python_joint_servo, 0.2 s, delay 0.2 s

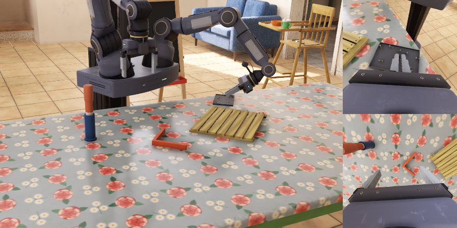R joints 16 14 2 93 -21 69 13, 433 -371 1023, 0 0 -100, 34 94 0, 110. L joints 14 69 -13 62 12 95 18, 433 242 793, -65 -50 -57, -61 79 1, 6. Torso joints 508. Base. Camera 1514 -1470 1446, -60 72 -36, 76 65 2
right.servo_j([0.282, 0.253, 0.036, 1.620, -0.370, 1.199, 0.221])
right.gripper.move(0.110)
left.servo_j([0.239, 1.202, -0.231, 1.090, 0.211, 1.659, 0.320])
left.gripper.move(0.006)
torso.move(0.508)
base.move(0.000, 0.000, 0.000)

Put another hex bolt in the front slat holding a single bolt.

left.servo_j([0.195, 1.135, -0.238, 1.160, 0.213, 1.575, 0.345])
left.gripper.move(0.000)
